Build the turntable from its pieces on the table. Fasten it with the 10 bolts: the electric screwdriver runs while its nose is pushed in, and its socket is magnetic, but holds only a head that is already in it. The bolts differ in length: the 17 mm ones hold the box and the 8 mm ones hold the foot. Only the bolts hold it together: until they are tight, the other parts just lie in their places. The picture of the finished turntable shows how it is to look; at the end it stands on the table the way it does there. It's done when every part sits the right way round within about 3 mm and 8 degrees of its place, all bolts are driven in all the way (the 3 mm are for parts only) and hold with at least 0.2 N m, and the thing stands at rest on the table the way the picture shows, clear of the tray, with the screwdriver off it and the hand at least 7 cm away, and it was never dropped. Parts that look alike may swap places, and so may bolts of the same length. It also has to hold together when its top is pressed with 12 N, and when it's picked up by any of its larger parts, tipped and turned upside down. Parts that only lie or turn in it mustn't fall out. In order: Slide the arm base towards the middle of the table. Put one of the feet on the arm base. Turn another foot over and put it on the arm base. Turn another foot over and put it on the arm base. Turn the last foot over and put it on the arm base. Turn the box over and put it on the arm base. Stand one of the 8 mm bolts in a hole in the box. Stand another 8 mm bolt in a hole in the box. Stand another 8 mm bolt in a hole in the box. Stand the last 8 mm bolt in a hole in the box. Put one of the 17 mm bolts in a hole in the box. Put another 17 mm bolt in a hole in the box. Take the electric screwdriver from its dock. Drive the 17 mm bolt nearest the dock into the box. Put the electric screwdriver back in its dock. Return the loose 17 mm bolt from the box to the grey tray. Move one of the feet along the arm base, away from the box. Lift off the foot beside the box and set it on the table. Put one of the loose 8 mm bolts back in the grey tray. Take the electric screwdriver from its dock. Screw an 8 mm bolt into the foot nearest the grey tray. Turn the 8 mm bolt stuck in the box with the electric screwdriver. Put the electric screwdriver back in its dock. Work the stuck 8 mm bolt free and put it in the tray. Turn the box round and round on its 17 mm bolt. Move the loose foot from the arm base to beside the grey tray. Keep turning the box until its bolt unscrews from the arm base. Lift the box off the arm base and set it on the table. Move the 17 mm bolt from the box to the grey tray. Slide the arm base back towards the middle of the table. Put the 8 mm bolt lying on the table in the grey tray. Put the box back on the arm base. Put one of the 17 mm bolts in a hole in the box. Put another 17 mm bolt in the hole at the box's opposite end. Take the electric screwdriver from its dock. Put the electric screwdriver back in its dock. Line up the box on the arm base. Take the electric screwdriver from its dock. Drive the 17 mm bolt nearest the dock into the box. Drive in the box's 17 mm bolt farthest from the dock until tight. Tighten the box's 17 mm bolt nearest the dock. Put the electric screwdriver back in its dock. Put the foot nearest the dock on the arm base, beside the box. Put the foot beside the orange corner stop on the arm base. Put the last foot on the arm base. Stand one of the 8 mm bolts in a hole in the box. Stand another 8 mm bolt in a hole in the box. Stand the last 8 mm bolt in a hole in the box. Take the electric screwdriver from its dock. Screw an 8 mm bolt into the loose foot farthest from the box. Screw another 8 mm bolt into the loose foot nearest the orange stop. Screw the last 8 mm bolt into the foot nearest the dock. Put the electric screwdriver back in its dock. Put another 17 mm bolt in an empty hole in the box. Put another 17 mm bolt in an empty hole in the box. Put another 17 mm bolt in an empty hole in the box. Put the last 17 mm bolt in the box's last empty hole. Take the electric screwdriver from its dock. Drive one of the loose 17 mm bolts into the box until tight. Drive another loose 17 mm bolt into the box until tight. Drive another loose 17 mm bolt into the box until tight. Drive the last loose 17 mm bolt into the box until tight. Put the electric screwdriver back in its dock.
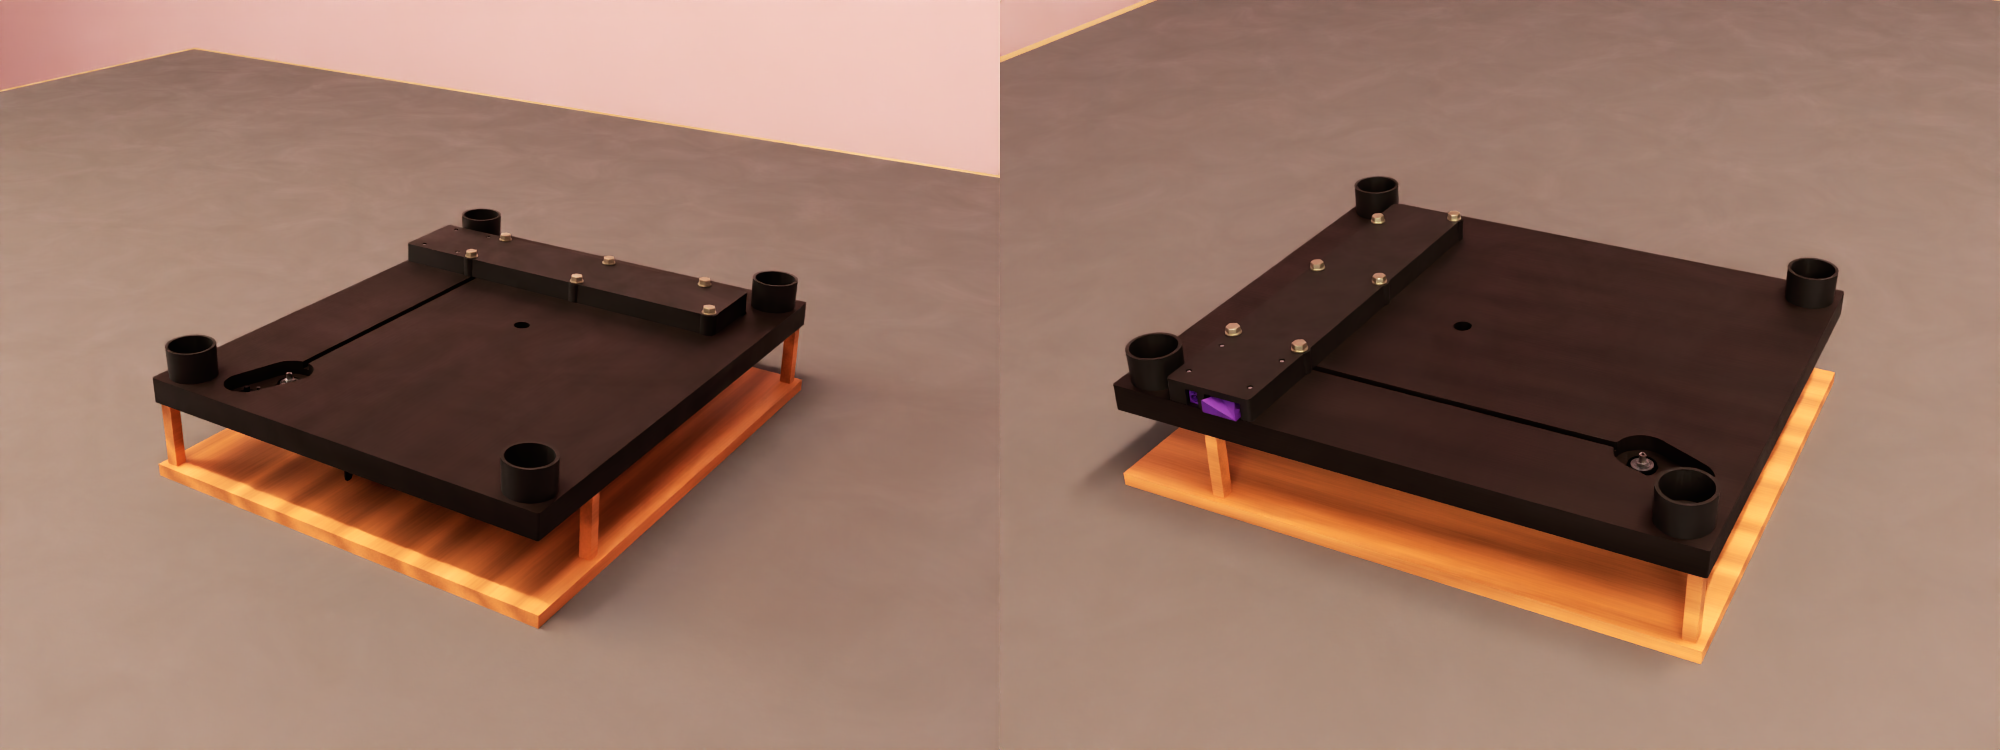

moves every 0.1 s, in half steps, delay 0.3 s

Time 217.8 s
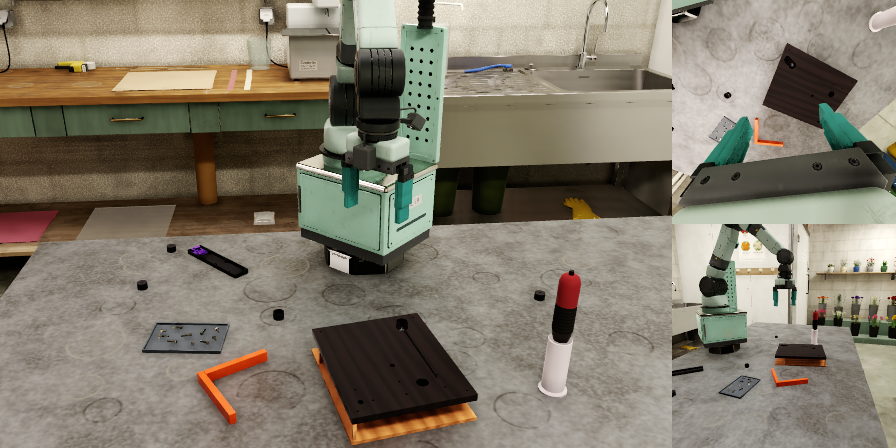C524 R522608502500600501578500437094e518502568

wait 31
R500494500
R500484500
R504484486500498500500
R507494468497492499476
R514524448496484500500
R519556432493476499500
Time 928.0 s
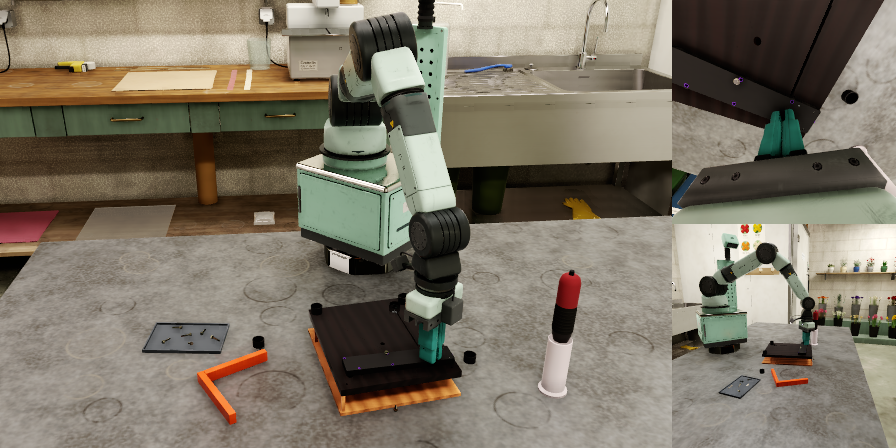C524 R545665478500600500569500572006e525544526

hold
hold
hold
hold
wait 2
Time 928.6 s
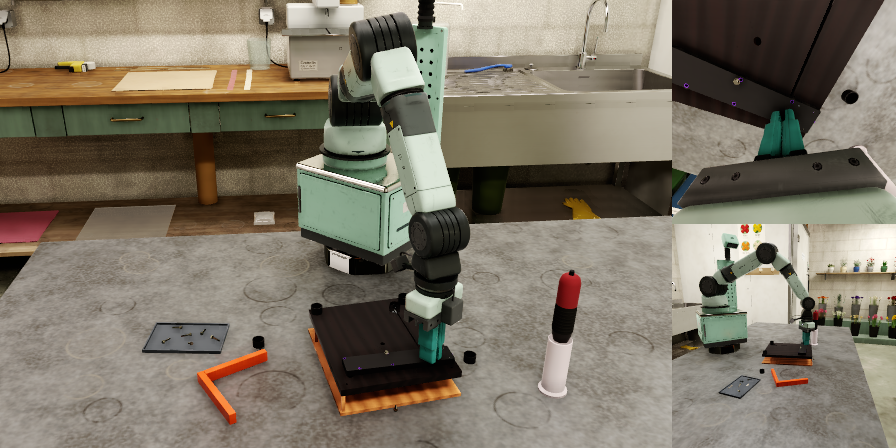C524 R545665478500600500569500572006e524544526

hold
hold
hold
hold
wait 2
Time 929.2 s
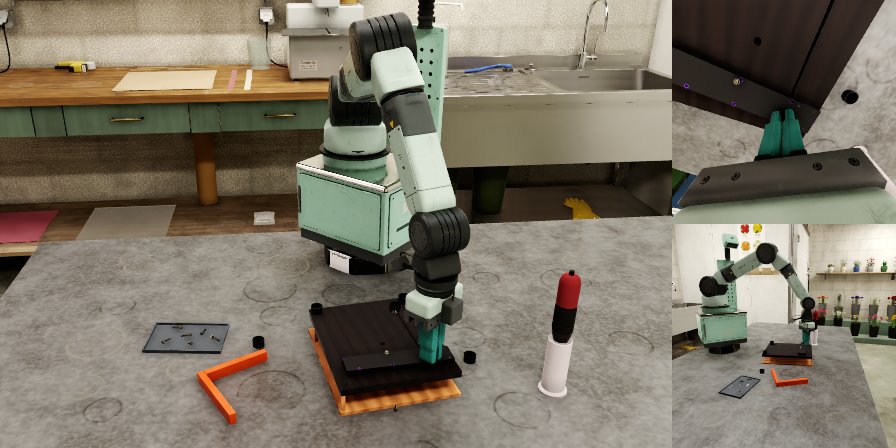C524 R545665478500600500569500572006e525544526

hold
hold
hold
hold
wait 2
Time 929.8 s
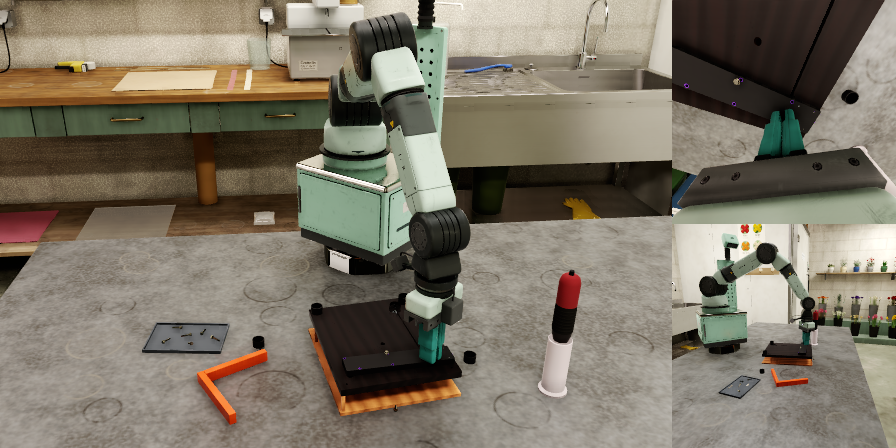C524 R545665478500600500569500572006e525544526

hold
hold
hold
hold
hold
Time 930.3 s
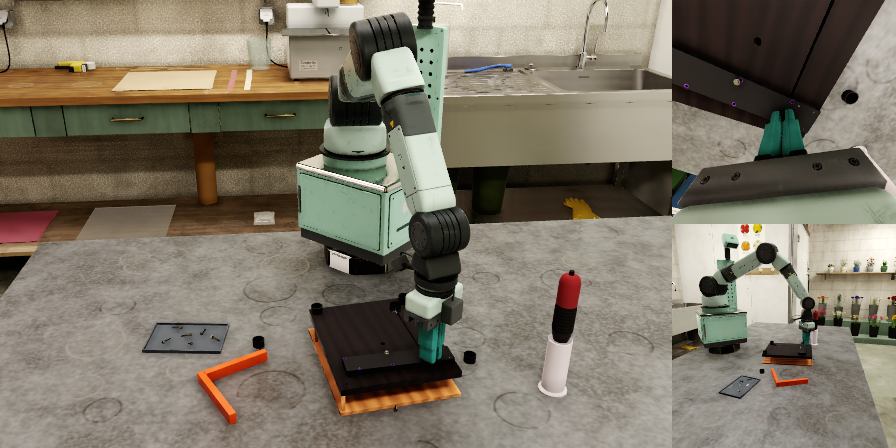C524 R545665478500600500569500572006e525544526

hold
hold
hold
hold
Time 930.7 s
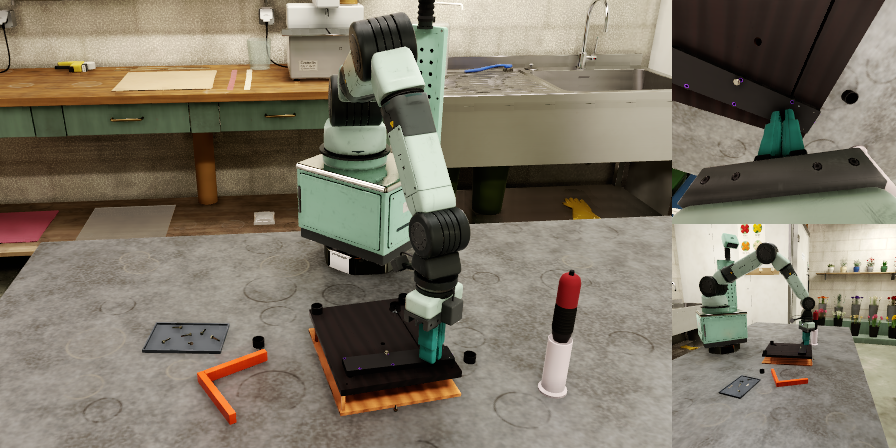C524 R545665478500600501569499572006e525544526

hold
hold
hold
hold
hold
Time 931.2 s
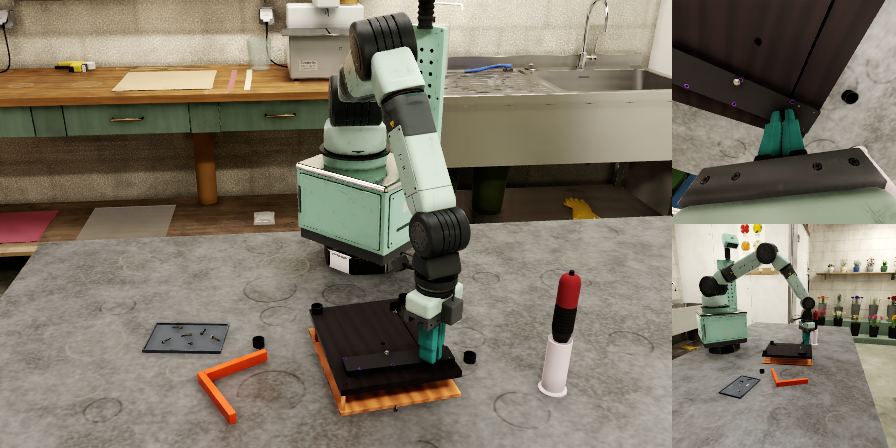C524 R545665478500600501569500572006e525544526

hold
hold
hold
hold
hold
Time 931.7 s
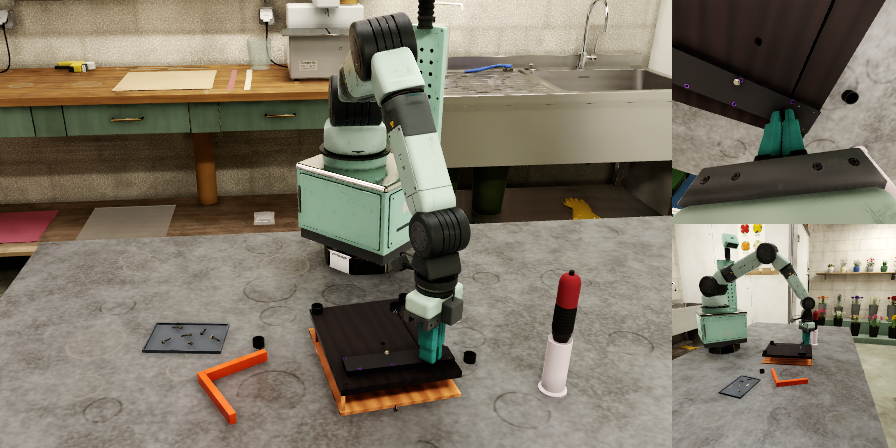C524 R545665478500600500569500572006e525544526

hold
hold
hold
hold
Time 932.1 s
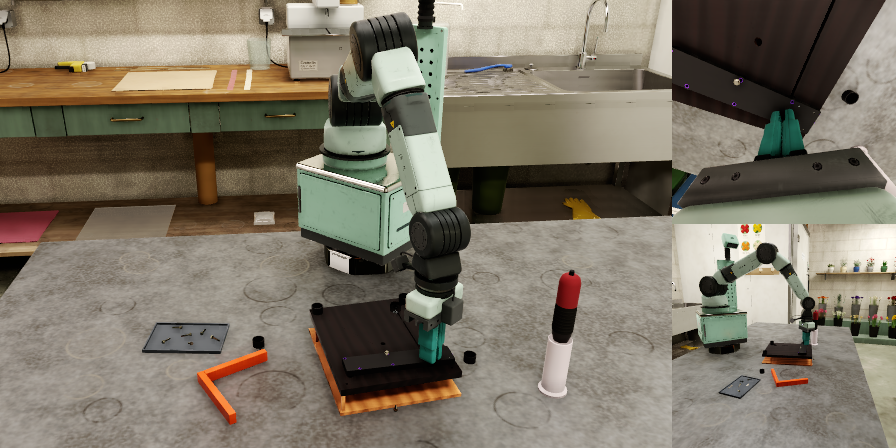C524 R545665478500600501569499572006e525544526

hold
hold
hold
hold
hold
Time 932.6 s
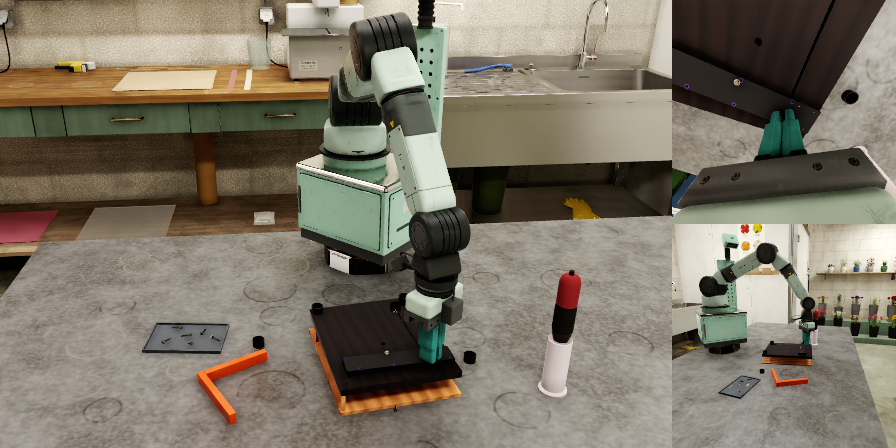C524 R545665478500600500569500572006e525544526

hold
hold
hold
hold
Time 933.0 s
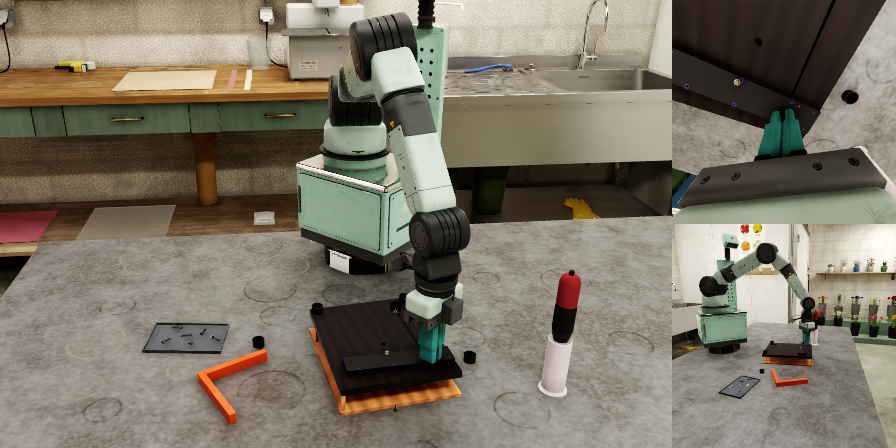C524 R545665478500600500569500572006e525544526

hold
hold
hold
hold
hold
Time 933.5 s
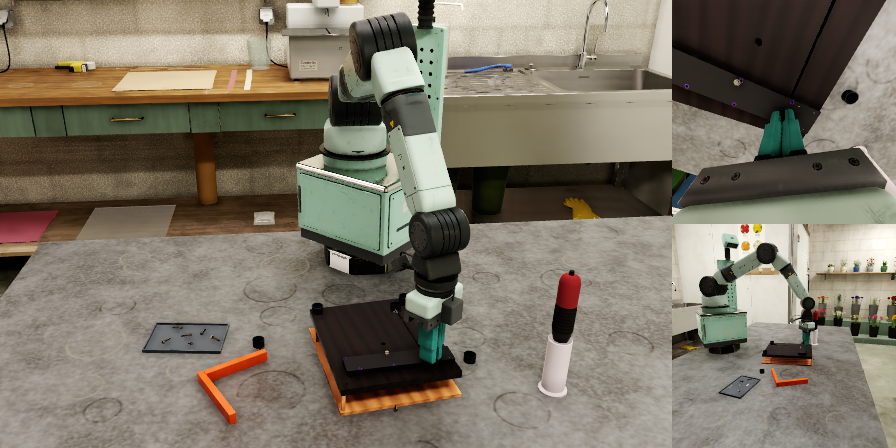C524 R545665478500600500569500572006e525544526

hold
hold
hold
hold
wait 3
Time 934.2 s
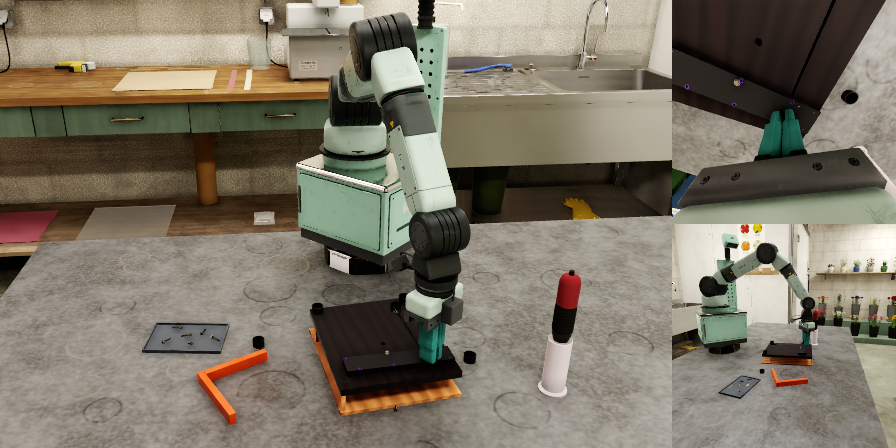C524 R545665478500600500569500572006e525544526

hold
hold
hold
hold
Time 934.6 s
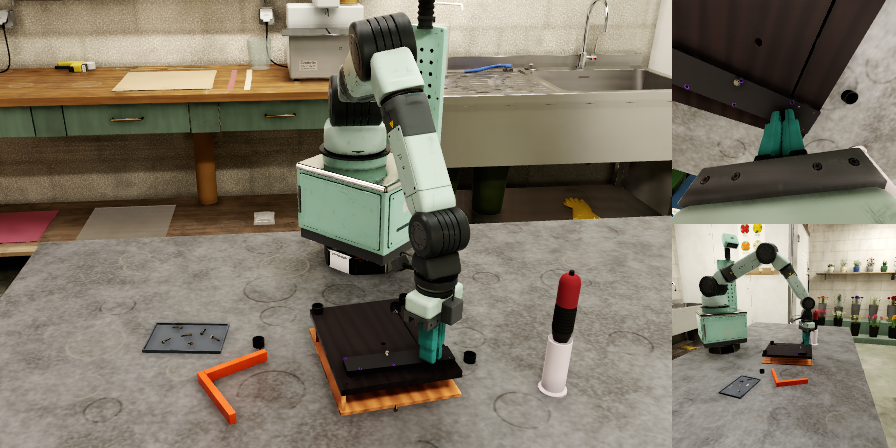C524 R545665478500600501569499572006e525544526

hold
hold
hold
hold
hold
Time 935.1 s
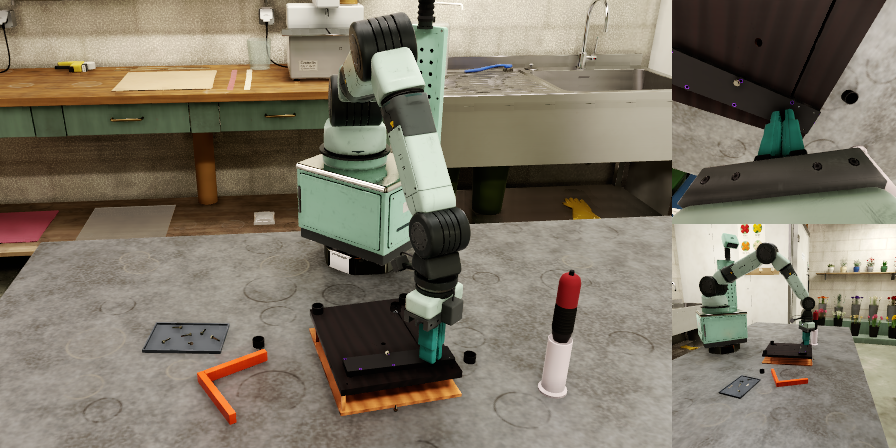C524 R545665478500600500569500572006e525544526

hold
hold
hold
hold
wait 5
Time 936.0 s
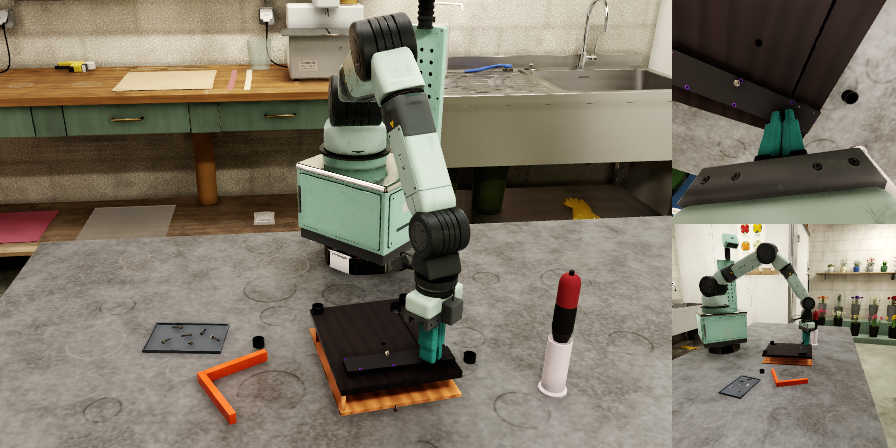C524 R545665478500600500569500572006e525544526

hold
hold
hold
hold
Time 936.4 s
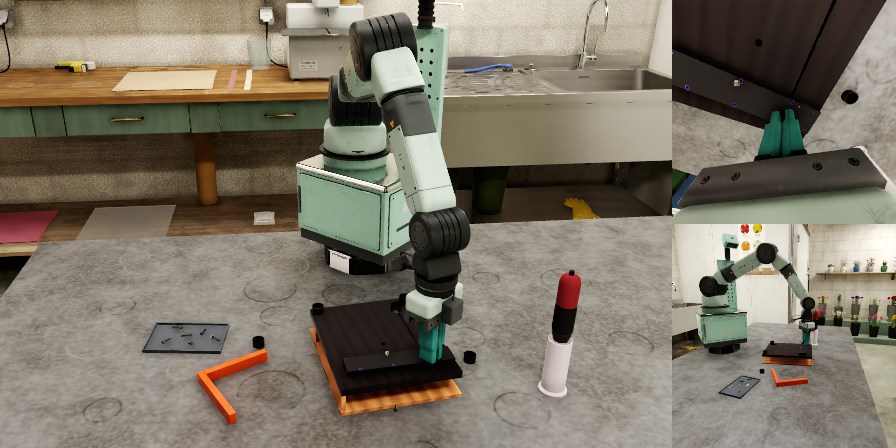C524 R545665478500600501569499572006e524544526

hold
hold
hold
hold
hold
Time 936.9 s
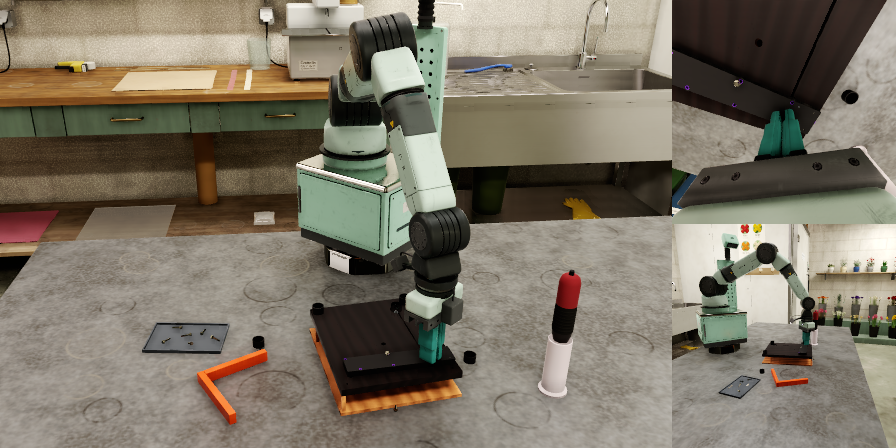C524 R545665478500600501569499572006e525544526

hold
hold
hold
hold
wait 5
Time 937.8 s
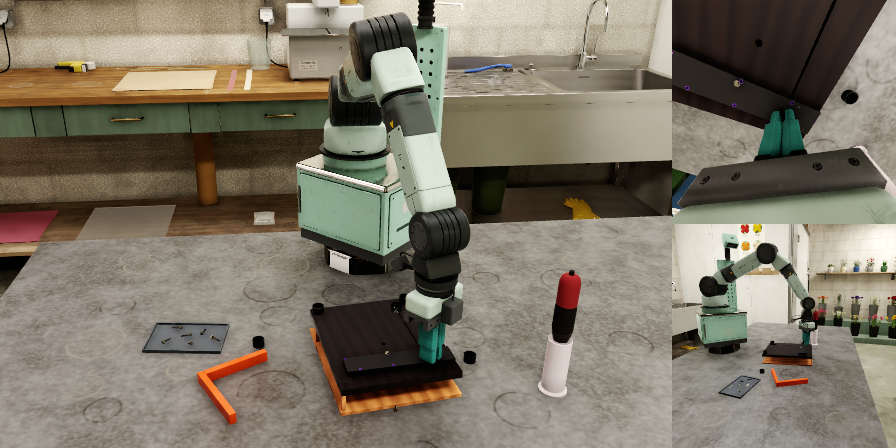C524 R545665478500600500569499572006e524544526

hold
hold
hold
hold
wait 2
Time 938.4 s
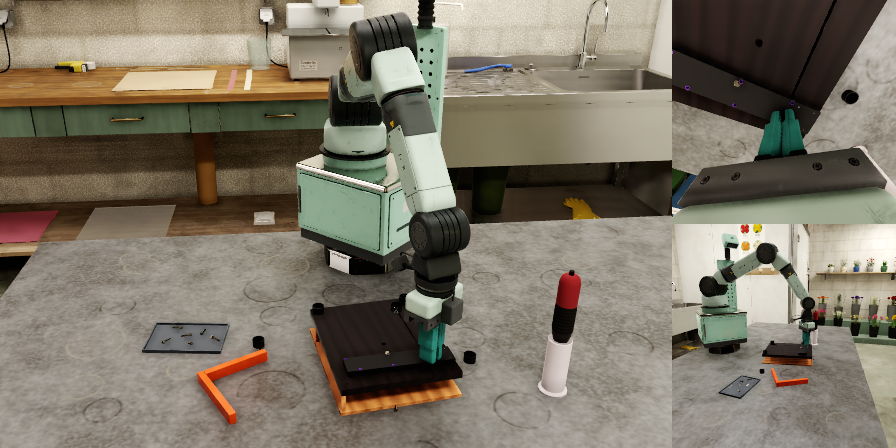C524 R545665478500600500569500572006e525544526

hold
hold
hold
hold
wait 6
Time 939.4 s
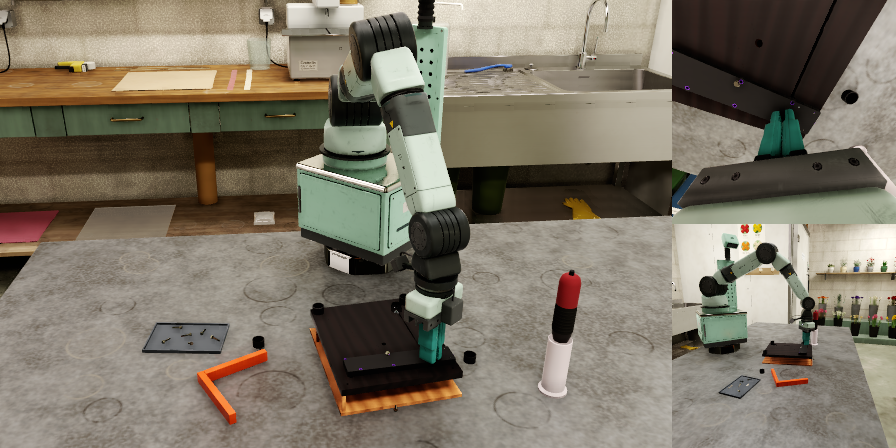C524 R545665478500600500569500572006e525544526

hold
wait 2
R498500501500500500514
R498500501501500502508
hold
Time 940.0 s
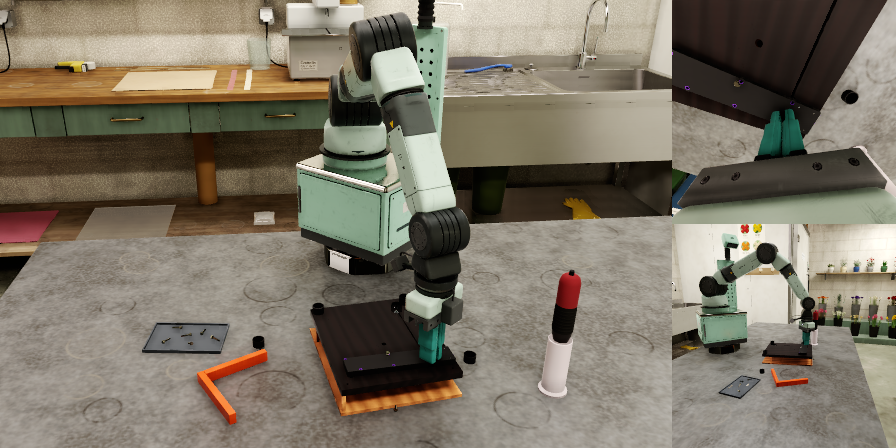C524 R545665478500600500569500572006e525544526

hold
hold
hold
hold
